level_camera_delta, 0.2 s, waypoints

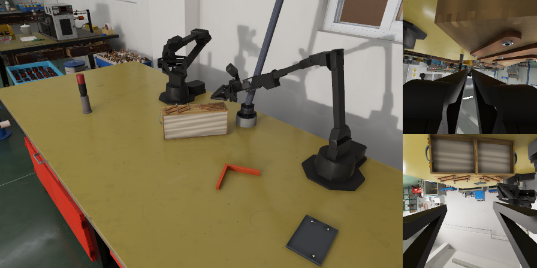R -108 442 1325, 32 32 -89, 94 2 35, 66. L 56 502 1198, -91 39 14, -12 7 -99, 6. Camera 664, 0 50 86, 100 -1 0

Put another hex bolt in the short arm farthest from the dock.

R501500500500500499500 L498502495519499497498
